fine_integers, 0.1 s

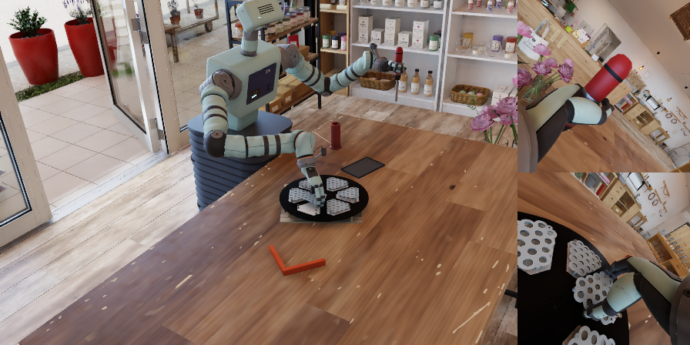R 577 -322 51, 2 -1 -100, 78 -63 2, 59, tips 13 3 105, 18 76 105, 3 75 105. L 561 333 302, 50 -87 2, -86 -50 9, 0, tips 29 -54 86, 17 -33 54, 5 -33 53. Base. Camera 1392 -1626 1007, -55 68 -48, 80 60 -7
57653,-32223,5070,28194,13439,224,5945,1254,342,10499,1796,7576,10548,325,7516,10534,56146,33289,30214,15868,-8229,15296,0,2925,-5416,8581,1743,-3313,5450,473,-3342,5303,0,0,0

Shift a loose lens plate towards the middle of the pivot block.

57639,-32233,5081,28194,13438,226,5662,1290,580,10528,1784,7425,10559,325,7615,10534,56124,33301,30258,15914,-8265,15271,0,2841,-5445,8545,1744,-4013,4850,543,-4070,4852,0,-2,0
